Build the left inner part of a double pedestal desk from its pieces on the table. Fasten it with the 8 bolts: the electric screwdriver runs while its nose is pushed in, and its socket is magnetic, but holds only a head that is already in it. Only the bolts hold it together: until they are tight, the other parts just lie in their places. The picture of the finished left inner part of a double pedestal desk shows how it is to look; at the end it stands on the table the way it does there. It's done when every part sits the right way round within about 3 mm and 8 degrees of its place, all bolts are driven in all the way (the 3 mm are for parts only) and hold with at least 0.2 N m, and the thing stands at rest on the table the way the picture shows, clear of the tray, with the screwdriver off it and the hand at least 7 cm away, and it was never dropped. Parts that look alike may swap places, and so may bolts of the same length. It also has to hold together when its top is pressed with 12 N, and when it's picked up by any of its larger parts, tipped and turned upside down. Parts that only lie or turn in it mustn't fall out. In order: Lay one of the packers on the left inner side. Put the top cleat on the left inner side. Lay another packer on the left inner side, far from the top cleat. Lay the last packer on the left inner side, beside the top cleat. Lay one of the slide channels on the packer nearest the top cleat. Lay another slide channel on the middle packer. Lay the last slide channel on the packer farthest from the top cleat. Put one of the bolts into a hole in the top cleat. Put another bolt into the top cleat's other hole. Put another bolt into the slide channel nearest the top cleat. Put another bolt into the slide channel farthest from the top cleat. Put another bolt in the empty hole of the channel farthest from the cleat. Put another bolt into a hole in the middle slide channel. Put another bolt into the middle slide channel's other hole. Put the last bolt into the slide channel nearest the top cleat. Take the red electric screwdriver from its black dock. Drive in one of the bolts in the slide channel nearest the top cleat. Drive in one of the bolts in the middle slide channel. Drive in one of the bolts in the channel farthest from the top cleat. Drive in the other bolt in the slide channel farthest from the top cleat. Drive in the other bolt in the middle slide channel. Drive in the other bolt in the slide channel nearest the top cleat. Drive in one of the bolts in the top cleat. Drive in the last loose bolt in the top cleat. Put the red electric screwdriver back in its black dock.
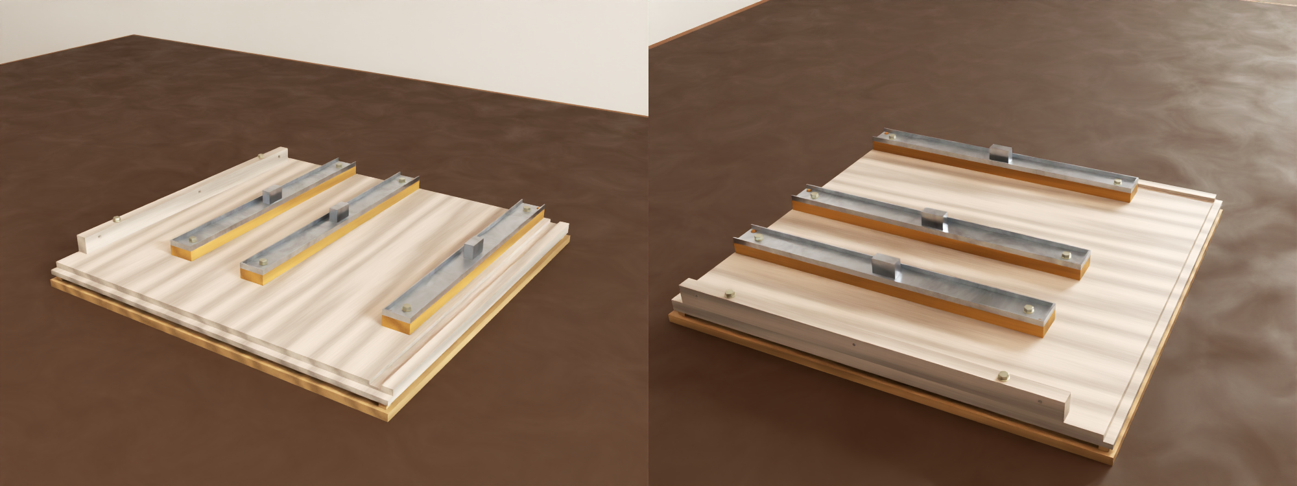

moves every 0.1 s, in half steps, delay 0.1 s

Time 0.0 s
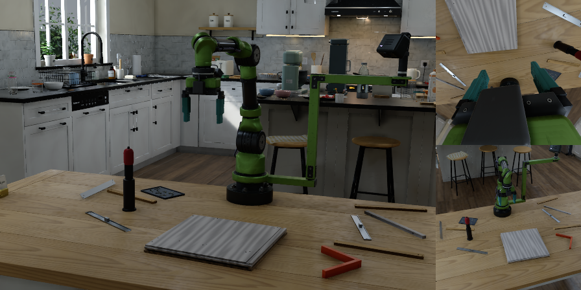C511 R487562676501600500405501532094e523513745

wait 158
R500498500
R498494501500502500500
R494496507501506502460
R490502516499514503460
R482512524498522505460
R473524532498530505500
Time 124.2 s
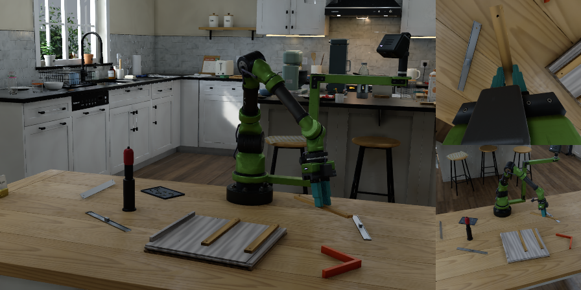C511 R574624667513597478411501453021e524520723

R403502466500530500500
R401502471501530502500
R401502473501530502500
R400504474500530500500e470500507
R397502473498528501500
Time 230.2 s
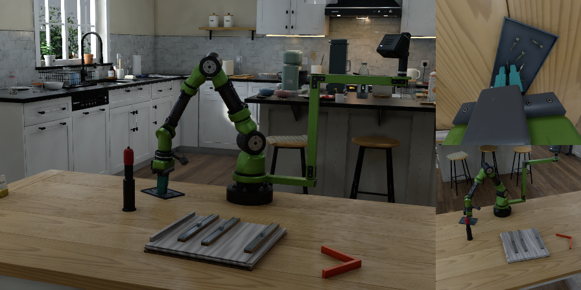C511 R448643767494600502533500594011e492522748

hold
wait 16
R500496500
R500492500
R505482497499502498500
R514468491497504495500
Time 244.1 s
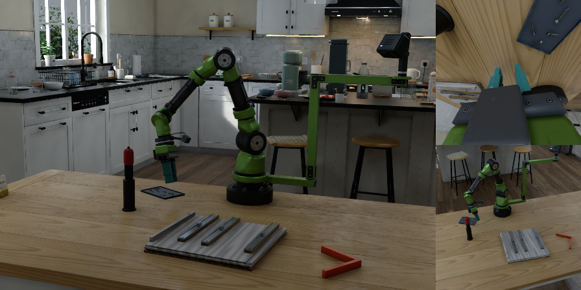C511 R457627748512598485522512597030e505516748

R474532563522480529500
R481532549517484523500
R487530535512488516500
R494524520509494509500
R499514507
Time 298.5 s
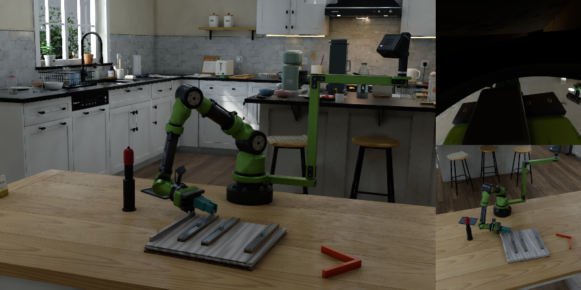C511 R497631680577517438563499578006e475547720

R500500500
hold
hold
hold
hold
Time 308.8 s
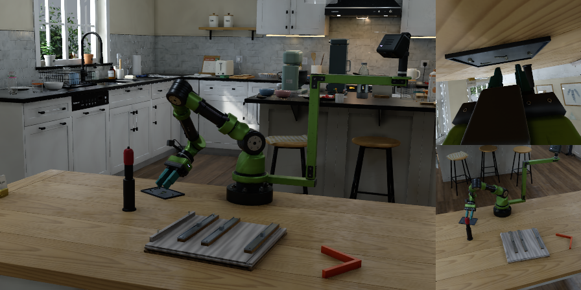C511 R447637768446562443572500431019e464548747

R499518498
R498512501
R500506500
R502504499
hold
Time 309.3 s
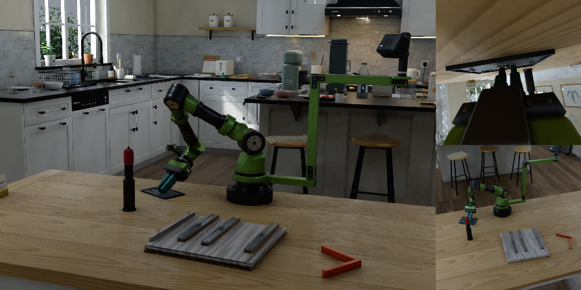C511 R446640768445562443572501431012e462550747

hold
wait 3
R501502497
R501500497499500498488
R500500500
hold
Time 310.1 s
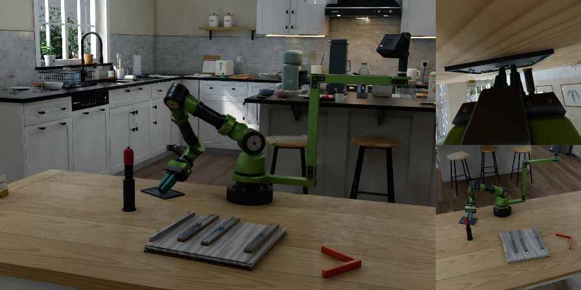C511 R446640767446562443572500431007e462550748

hold
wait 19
R500498500
R502492499e502500490
R502484495502496499500
R504474489504490498500
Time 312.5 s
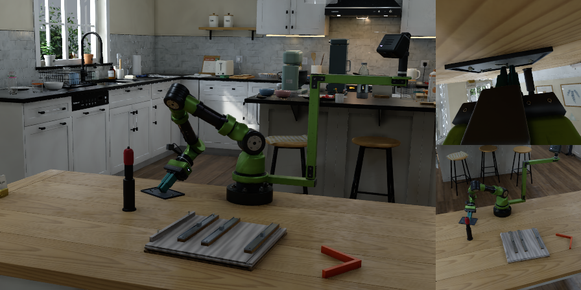C511 R447638767446562443573500432006e463549746

R509464481504482498500
R516458468507472497500
R524456456509462496500
R528460447511454495500e550460450
R529468444513448494500
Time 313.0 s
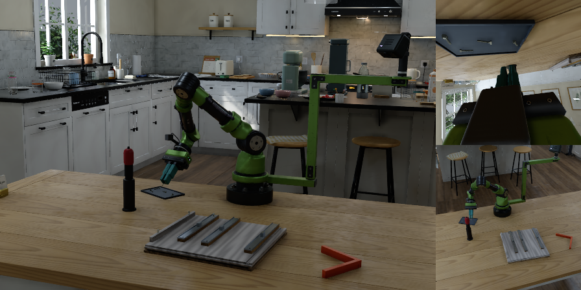C511 R452628757467568435590502456006e474538736

R531476444515446493500
R532484445515446495500
R534488445514446498500
R534492445515446500500
R534494445514446502500
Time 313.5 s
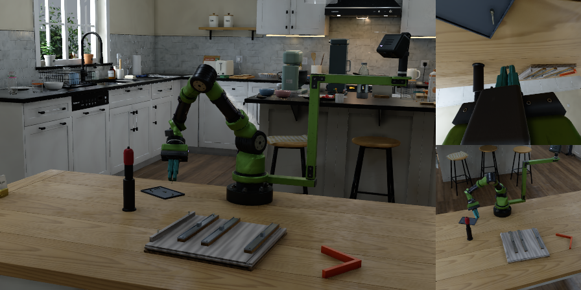C511 R461623742503579439600501506006e490531723

R532496445514446502500e557492456
R533496447515446504500
R534498449514446507500
R530498446512446508500
R527498445512446508500e563500470
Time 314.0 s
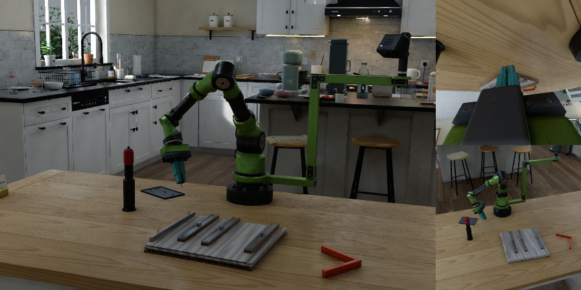C511 R469622728524586456586501551006e503529714

R526496446511448510500
R526496446510448511500
R524496447508446512500
R524498447509446514500
R524500447507446515500e559504490
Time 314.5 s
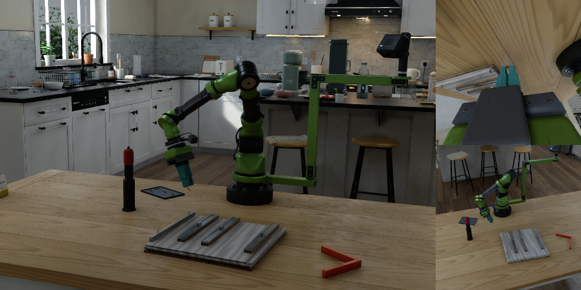C511 R477621712531594483545501589006e525529708

R523500445504448514500
R522500443502448514500
R521500446500448515500
R522498448500448515500
R522498448498448514500e543502507
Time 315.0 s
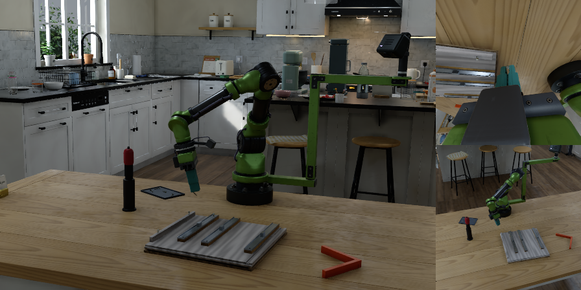C511 R483621697521598499496501600006e539529709

R519498447496448515500
R518498448496450515500
R517498446495450513500
R517500446492450512500
R515500447490450511500
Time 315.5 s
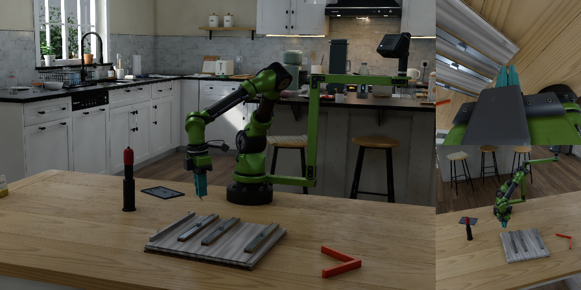C511 R488621683507600502449502586006e547529711

R516498449492452511500
R518498448492454511500
R518498448489454510500e510498507
R521498446488454508500
R524500447488456508500
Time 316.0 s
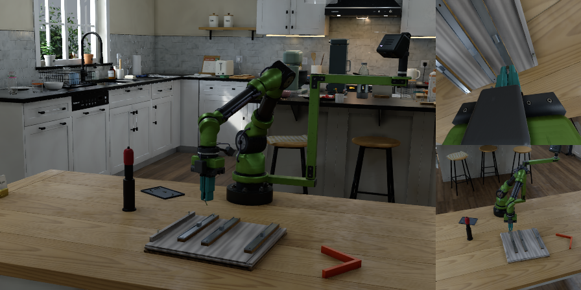C511 R492621670499600495419502558006e548528713

R522502448487458506500
R521502450488458503500
R520500453488460503500
R520500453488462503500
R519500456487462501500
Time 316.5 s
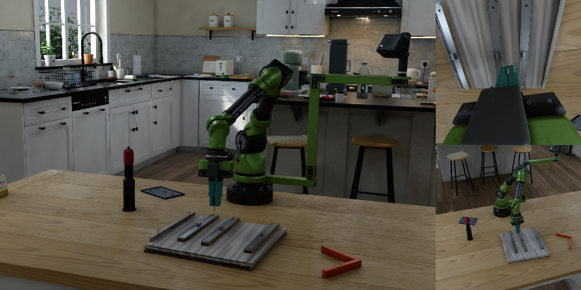C511 R498621656498599483402502522006e547527714

R518500458489462501500
R517500461489464501500
R517502461488466499500e486506489
R517502461488468499500
R517502461490468498500
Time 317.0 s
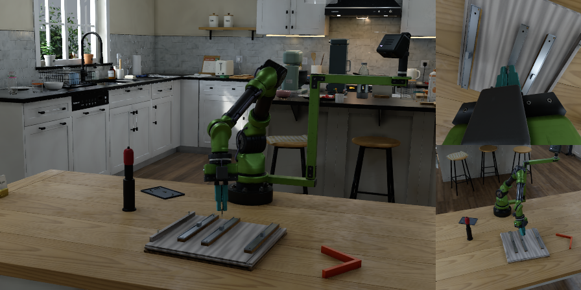C511 R503621643506596473401502484006e541527712

R516502464492468497500
R515504466492468497500
R516504468490470498500
R514502469492472497500
R514502469491472495500
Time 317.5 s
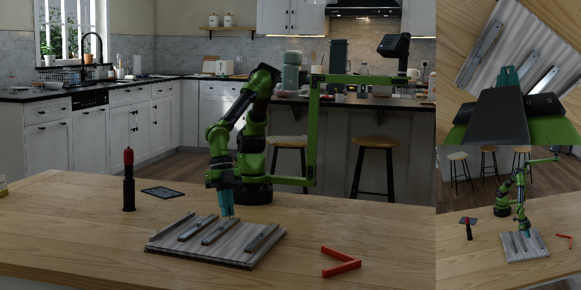C511 R507622635516594469409502458006e537529708

R515504471493472494500
R513504472494474496500
R513504472494474496500
R514502474493474494500
R515502475493476494500
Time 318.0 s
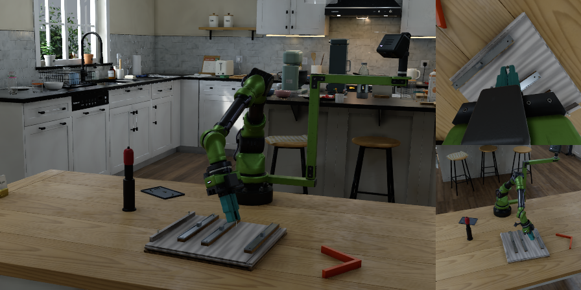C511 R511623626530590469425502434006e530534702

R512504474494476496500
R512506474496476495500
R512504474495478494500
R513504476495478494500
R513504476496478495500e489530476
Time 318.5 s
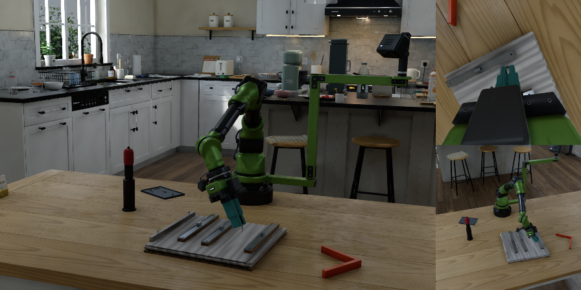C511 R515624620540588472440502420006e525539698

R513506476496478495500
R514508478496478495500
R513510481497480495500
R510512484498486496500
R505514491496490497500
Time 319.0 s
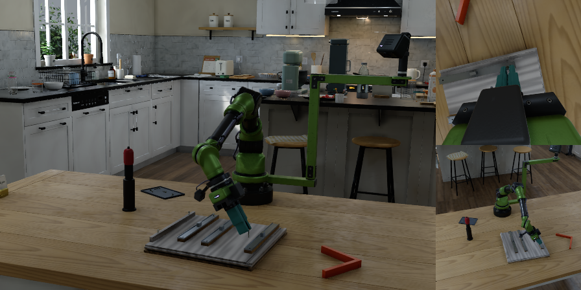C511 R518627614549585479457502410006e522547692

R503510496
R500506500
hold
hold
hold
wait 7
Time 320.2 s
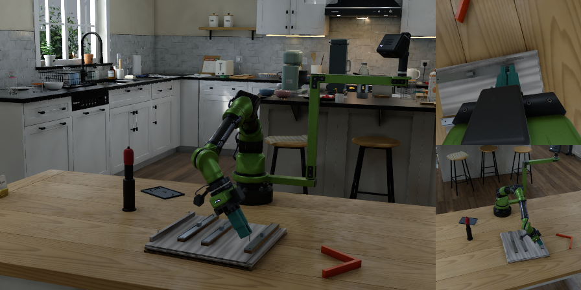C511 R519628613550584479460501408006e520549690

hold
R502504499
R504514498
R504520498
R502516499
R500512500
R500508500
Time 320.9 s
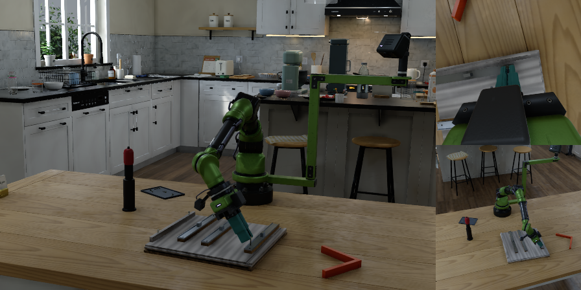C511 R519631613550584479460501408006e520551689

R500506500
R500504500
R500504500
R500504500
hold
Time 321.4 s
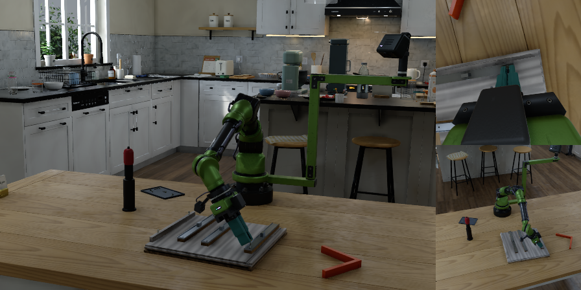C511 R519633613550584479460501408006e520552689

hold
R500504500503500501500
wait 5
R500500500
R500496500
hold
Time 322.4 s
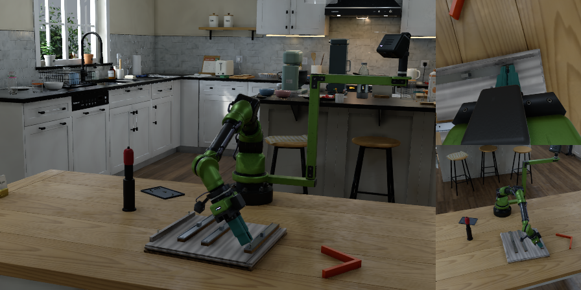C511 R519633613550584480460502408006e520552689

R502498499
R502502499
R502506499
hold
R500504500
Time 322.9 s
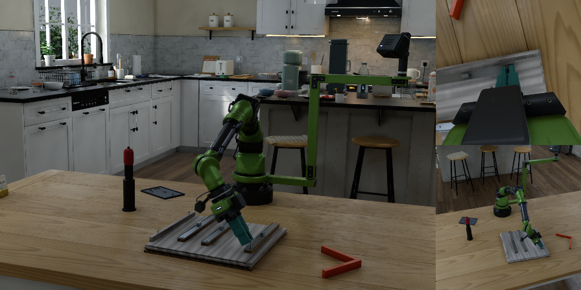C511 R520633613550584480460502408006e520552689

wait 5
R498500501
R498496501
R498496501
R496498502
R496502502
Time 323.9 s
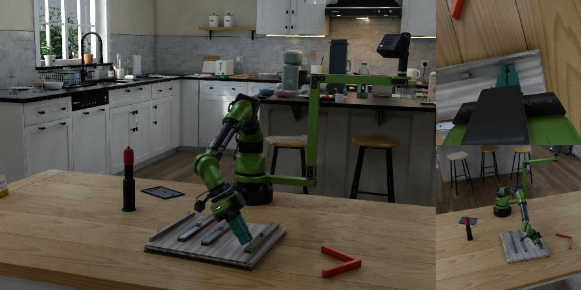C511 R519633613550584480460502408006e520552689

R498504501
R500506500
hold
hold
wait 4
R501504502
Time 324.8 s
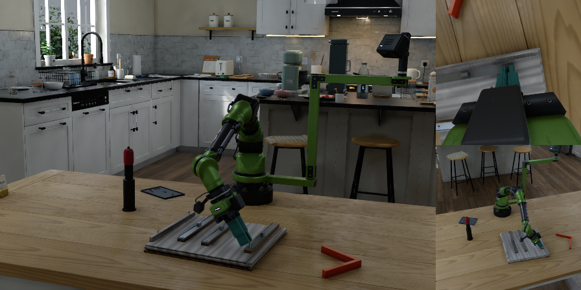C511 R519633613550584480460502408006e520552689

R500510500500500500514
R500508500500500500507
hold
hold
hold
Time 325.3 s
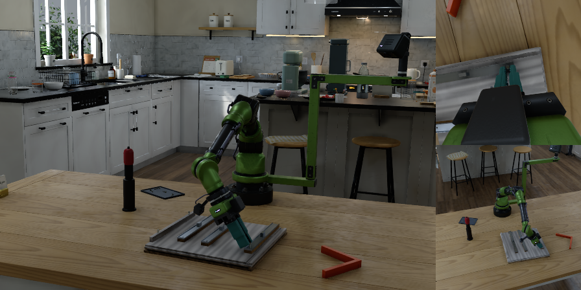C511 R519635613550584480460502408013e519553689

hold
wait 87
R500498500
R498492501
R494484505500502500517
R484480512500504500500
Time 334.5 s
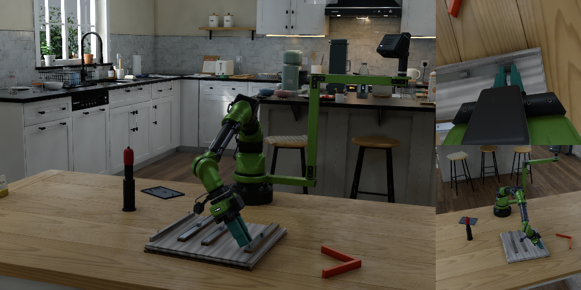C511 R518633614550584480459502409013e519551689

R473476522501506502500
R458474537502508504500
R443474549502512504500
R431478556503516505500
R428484562503518505500
